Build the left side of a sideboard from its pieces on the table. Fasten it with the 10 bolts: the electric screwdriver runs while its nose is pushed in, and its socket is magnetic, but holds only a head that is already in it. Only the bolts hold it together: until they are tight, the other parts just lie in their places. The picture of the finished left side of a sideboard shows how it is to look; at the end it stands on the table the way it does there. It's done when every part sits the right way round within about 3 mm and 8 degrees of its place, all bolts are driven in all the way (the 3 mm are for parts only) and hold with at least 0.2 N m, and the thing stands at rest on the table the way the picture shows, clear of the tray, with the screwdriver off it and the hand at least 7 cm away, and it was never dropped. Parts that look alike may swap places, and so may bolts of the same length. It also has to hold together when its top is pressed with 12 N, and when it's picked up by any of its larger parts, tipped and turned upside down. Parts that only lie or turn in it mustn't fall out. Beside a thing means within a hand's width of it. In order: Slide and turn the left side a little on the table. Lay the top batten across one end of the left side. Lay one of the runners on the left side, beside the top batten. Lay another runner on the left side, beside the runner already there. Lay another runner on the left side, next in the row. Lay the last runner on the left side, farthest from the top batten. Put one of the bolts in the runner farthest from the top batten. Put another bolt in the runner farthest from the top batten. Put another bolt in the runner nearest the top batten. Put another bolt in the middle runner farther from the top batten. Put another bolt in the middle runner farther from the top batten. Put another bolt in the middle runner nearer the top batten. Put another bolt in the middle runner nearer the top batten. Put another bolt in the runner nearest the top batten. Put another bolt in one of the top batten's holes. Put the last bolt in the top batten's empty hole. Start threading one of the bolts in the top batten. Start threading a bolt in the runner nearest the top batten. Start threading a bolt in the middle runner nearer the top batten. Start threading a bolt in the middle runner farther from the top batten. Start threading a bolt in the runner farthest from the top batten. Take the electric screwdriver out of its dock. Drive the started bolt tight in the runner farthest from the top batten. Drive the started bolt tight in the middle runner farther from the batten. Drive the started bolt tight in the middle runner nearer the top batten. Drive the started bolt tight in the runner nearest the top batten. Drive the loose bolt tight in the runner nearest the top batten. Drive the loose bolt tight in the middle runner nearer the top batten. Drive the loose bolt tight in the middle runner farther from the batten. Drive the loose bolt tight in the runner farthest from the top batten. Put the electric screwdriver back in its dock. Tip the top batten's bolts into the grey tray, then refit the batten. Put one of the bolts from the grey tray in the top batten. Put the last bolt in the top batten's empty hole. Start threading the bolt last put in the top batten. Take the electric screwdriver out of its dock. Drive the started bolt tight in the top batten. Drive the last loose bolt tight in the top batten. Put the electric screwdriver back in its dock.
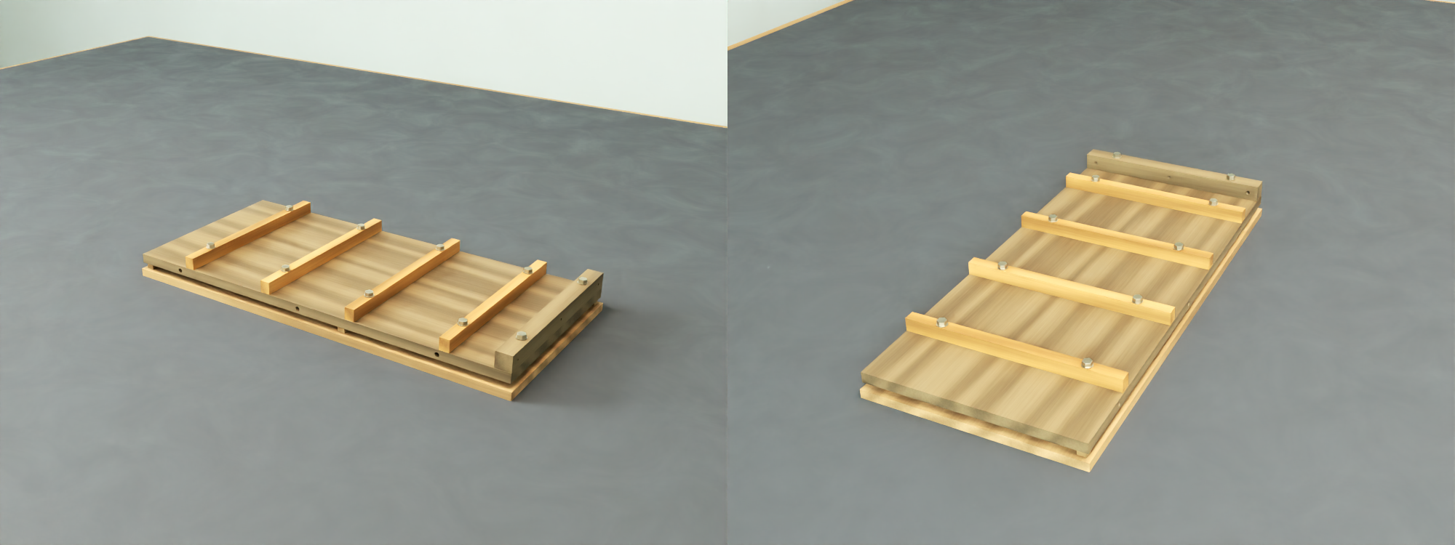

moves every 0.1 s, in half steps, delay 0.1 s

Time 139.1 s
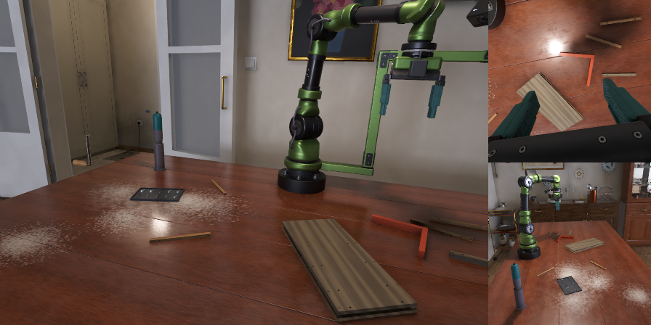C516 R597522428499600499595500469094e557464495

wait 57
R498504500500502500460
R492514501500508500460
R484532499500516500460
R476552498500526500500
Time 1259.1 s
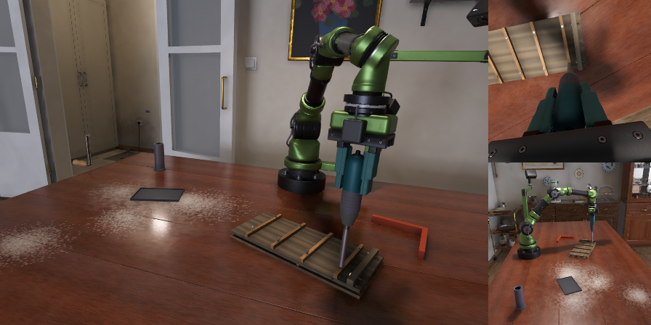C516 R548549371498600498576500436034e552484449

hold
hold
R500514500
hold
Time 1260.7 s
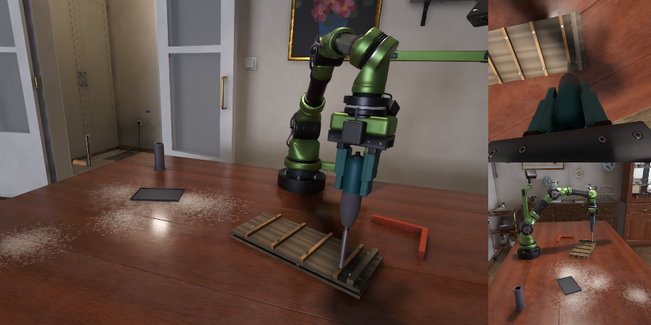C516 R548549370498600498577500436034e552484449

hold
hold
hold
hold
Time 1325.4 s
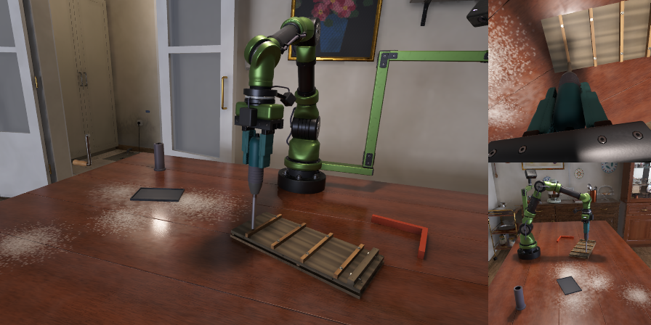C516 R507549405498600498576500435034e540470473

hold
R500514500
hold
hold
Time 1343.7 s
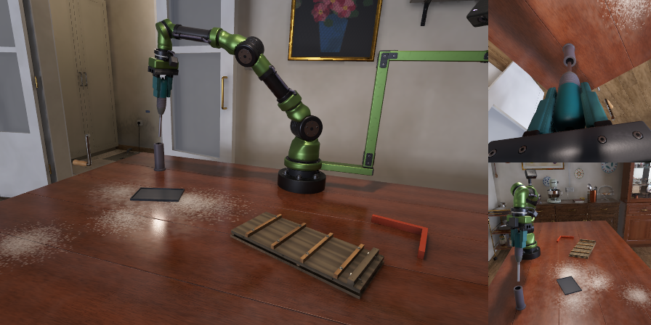C516 R422522530485598516430501429034e502483494

R496528501
R495534503
R497532504
R497526506
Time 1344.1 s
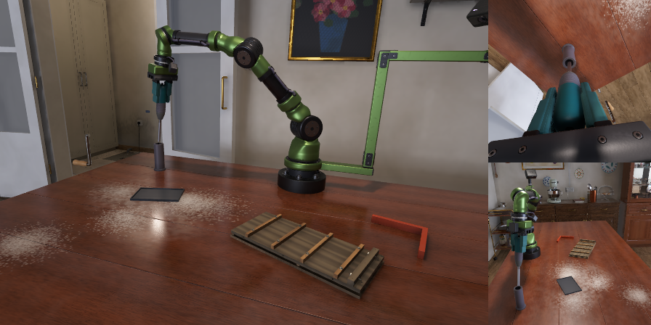C516 R421529531485598516430501428034e501484492

R495522505
R497516504
R500508500
R500502498
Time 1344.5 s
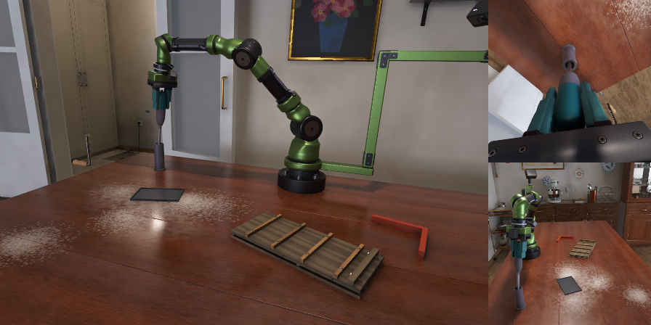C516 R420533532485598516430501428034e500485492

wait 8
R500498500500500500507
R498502502
R497508504
R497516506
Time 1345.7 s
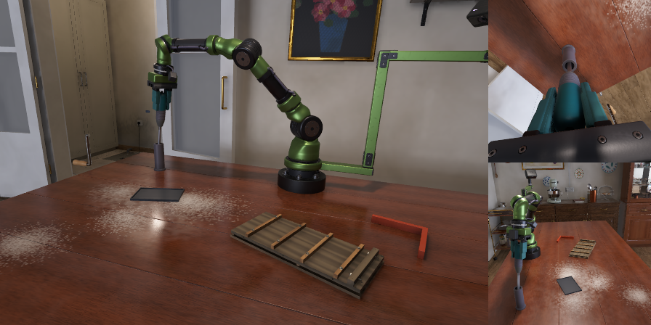C516 R420534532485598516430501428034e500485492

R495522507
R490526511
R486526512e482518499
R483524516
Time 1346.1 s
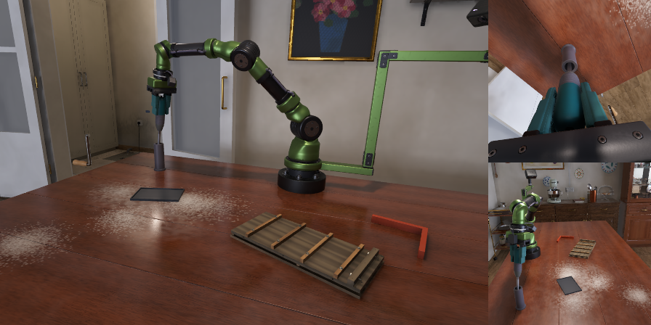C516 R419539533485598515430501428034e498486493

R482522521e480522499
R483524519
R488522514e486518488
R493520507
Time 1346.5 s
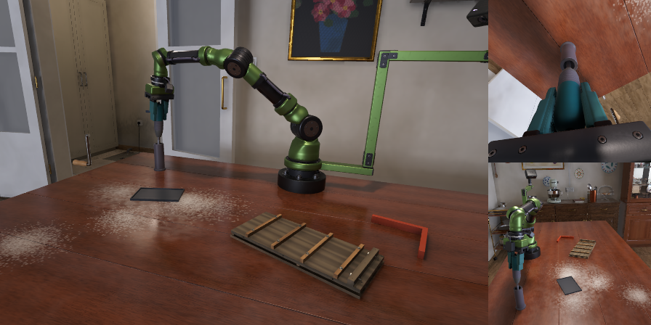C516 R415546537486598514430500428034e492493493

R496518501
R498512498
R500506498
R502502500
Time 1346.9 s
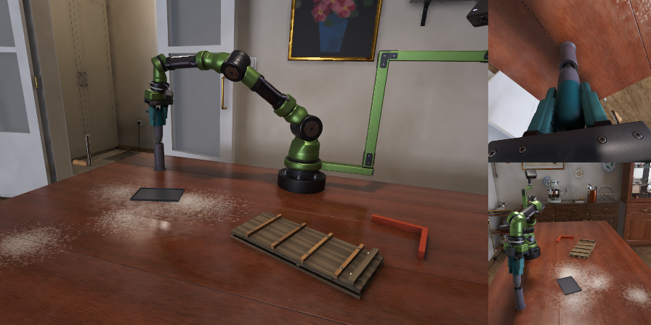C516 R415550537486598515430501428034e492494492

R500500500
hold
hold
hold
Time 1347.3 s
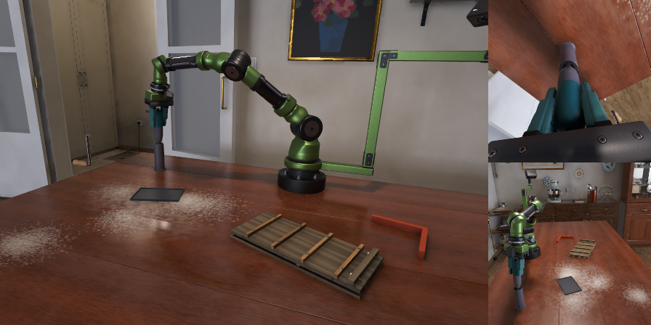C516 R415550537485598515430501428034e492493491

hold
R500498500502500502500
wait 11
R498500502
R498502502
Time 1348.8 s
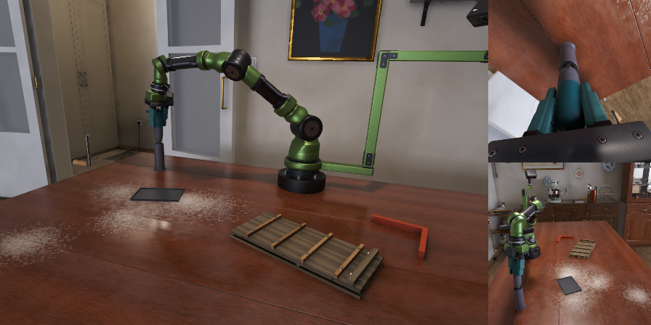C516 R415550537485598515430500428034e493493491

R498504502
R500506502
R500508500
R498508500
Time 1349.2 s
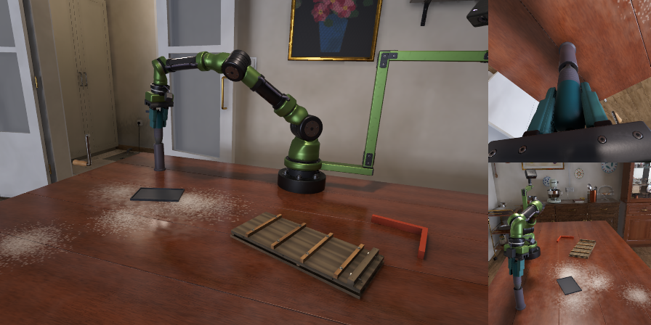C516 R415552537485598515430501428034e492494491

R498508500
R500506502
R500506500
R500508500
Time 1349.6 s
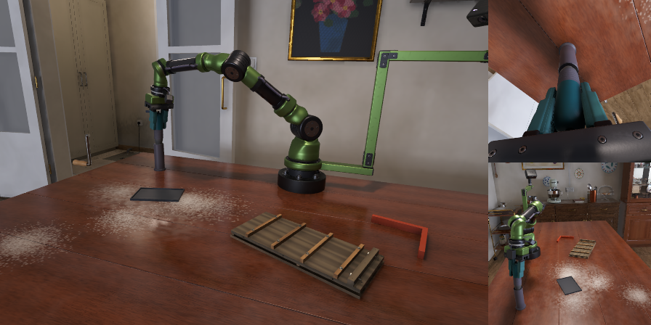C516 R415553537485598515430500428034e492494491

R500498500500500500500
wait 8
R500500500500500500540
R500500500500500500540
R500500500500500500540
R500500500500500500540
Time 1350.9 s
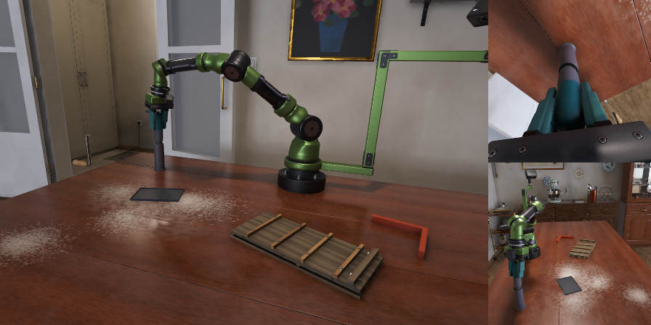C516 R415553537485598515430500428039e492494491

R500500500500500500540
R500500500500500500527
hold
hold
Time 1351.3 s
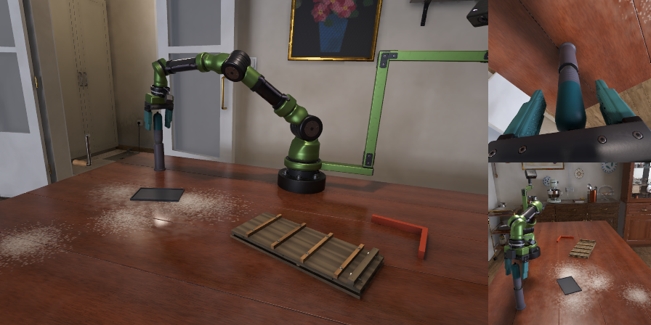C516 R415553537485598515430500428087e492494491

hold
hold
R502498498
R505494497
R507484493
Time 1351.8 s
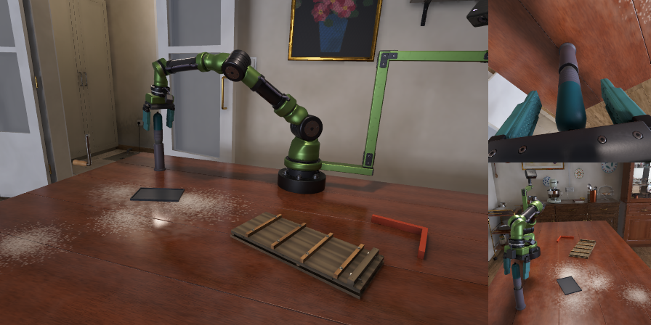C516 R415552536485598515430500428088e493493490

R512470486
R519460481498500498500
R522456479
R519458481498500498500
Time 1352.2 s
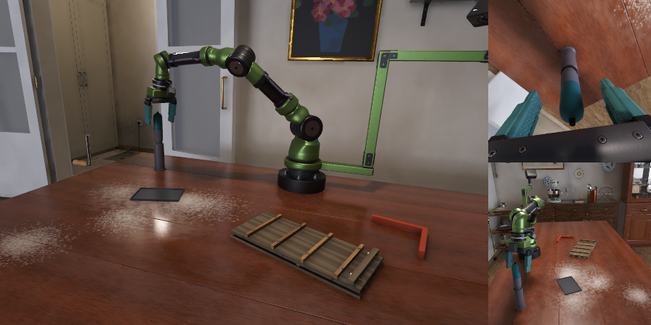C516 R419544533485598515430500428088e497489489

R515468484
R509480491
R505492497
hold
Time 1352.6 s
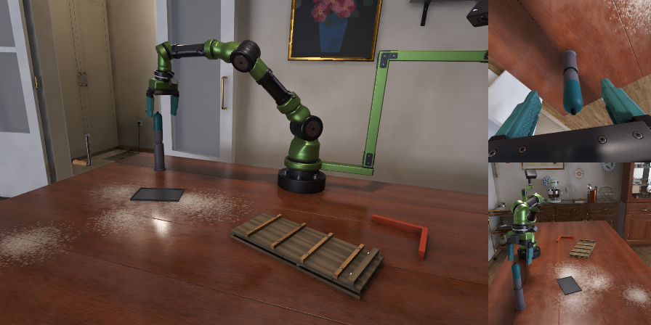C516 R421539531486598514430501428088e499486488

hold
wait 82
R502500498
R507498495
R512496488
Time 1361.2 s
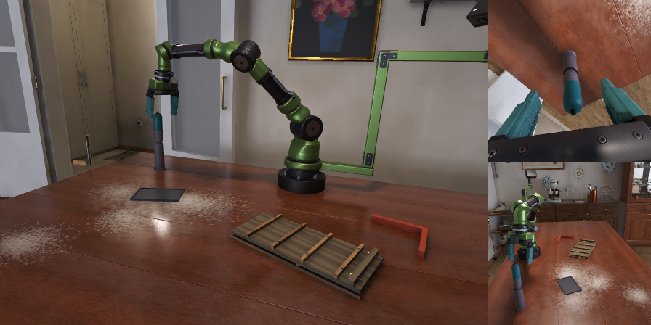C516 R422539530486598514430501428088e500486488

R520496479
R531496471500498498460
R545498459500492498460
R555502448501488496460
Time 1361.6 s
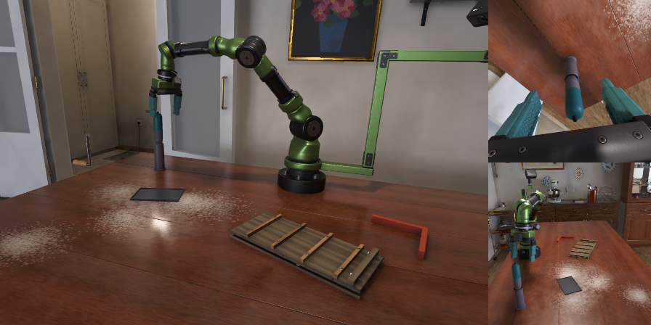C516 R427539525486598514432501427088e508481483

R565508438501484496500
R574512431501478494460
R579514428501476494460e584464491
R579514428501476494473
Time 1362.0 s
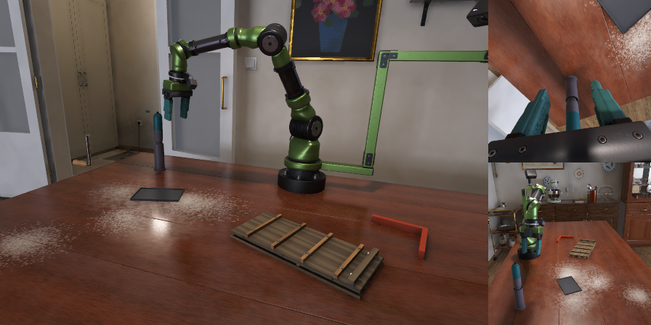C516 R440540513487598513441503419053e521474480

R577514427501476492500
R577514427501476492500
R577514423499476494500
R579514424499476494500
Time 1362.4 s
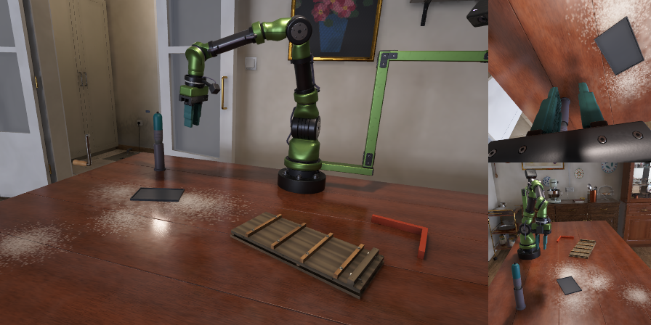C516 R459544494489599511460506409026e543465488

R581516424501476494500
R581516424501476494500
R579514428499476494500
R576514429499476496500
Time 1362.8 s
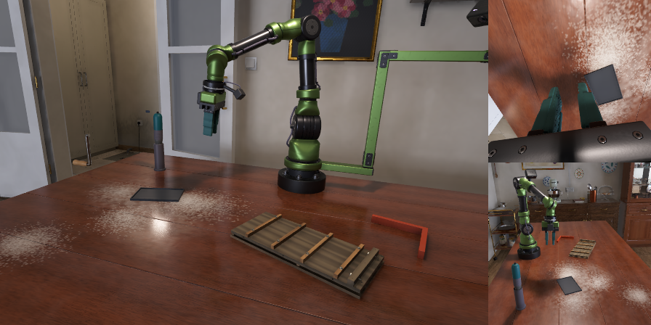C516 R475547479490599510476507403026e546464506

R579516428501474496500
R581518426501474494500
R581518424499476494500
R579518424499476496500
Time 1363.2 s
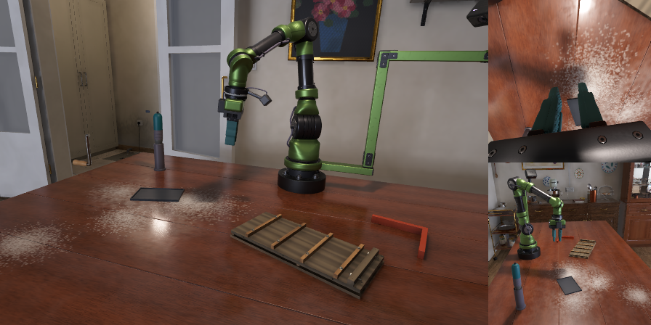C516 R494551461491599508497508400026e546464511

R575522427499476496500
R574526429499476494500
R574528431499474496500
R574528431497474495500
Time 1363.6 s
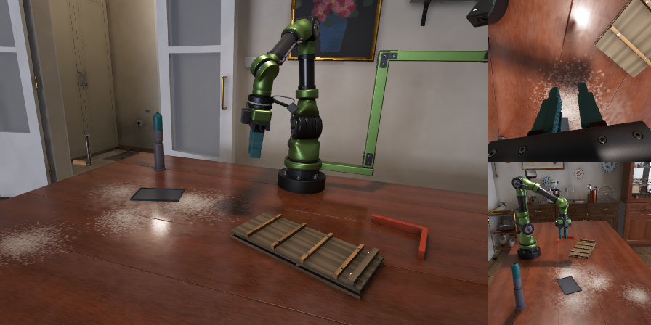C516 R511556445493600507516508402026e548464501

R577528427497476495500
R575530425499476496500
R573532425499474496500
R573532425497474495500
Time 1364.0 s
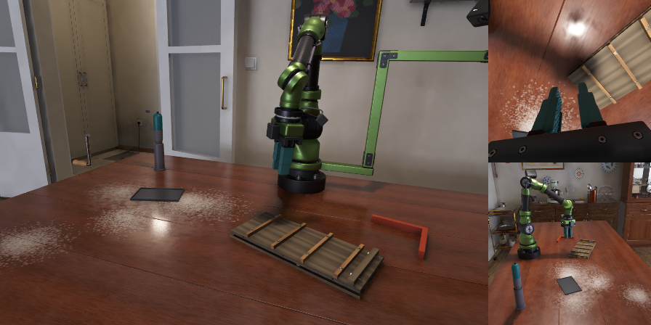C516 R528563429494600505535507407026e554465487

R573532427497476495500e539518433
R575532427497476495500
R575530425496474497500
R575528427496474497500
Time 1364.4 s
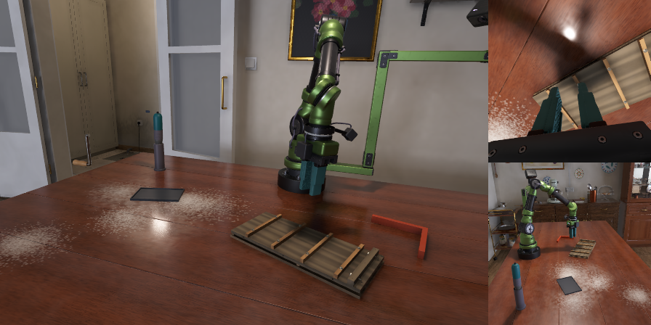C516 R545570413497600503553504415026e562470473

R574530429498474498500
R574530433498476498500
R573528435497476495500
R565528438497478495500
